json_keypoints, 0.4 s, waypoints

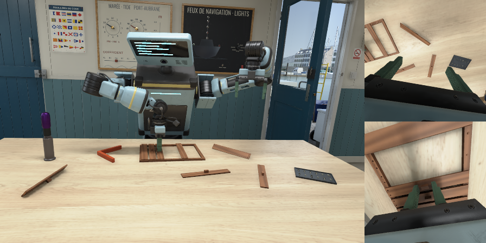R 385 -36 790, -1 1 -100, 100 6 -1, 32. L 455 379 1072, 0 0 -100, 42 91 1, 110. Base. Camera 1498 -50 1194, -97 11 -23, 10 99 4
{"right": {"points": [386.0, -36.7, 909.5, 359.5, -37.5, 789.6, 411.1, -34.3, 789.4]}, "left": {"points": [454.2, 378.7, 1191.7, 482.3, 438.1, 1072.1, 427.2, 320.3, 1071.3]}, "base": [0.0, 0.0, 0.000]}

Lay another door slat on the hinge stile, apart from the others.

{"right": {"points": [385.4, -37.9, 957.1, 358.9, -38.7, 837.2, 410.5, -35.5, 837.0]}, "base": [0.1, 0.0, 0.000]}
